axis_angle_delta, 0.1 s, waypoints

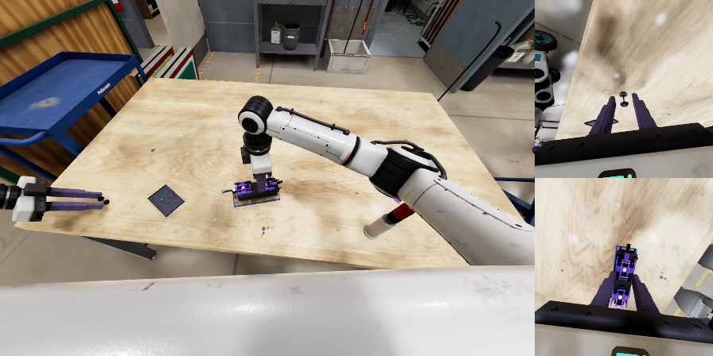R 457 9 91, 0 0 -100, -99 -14 0, 39. L 442 576 29, 33 -52 -79, 85 52 1, 38. Base. Head -2 56. Camera 141 -3 585, 56 -2 -83, -4 -100 0

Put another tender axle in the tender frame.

right position: 0.0 0.0 0.0; gripper: 3.9
left position: 0.0 0.0 0.1; rotation: 0.23 0.95 0.23 0.4; gripper: 1.6
base: 0.0 0.0 0.0
head: 0.2 -0.2
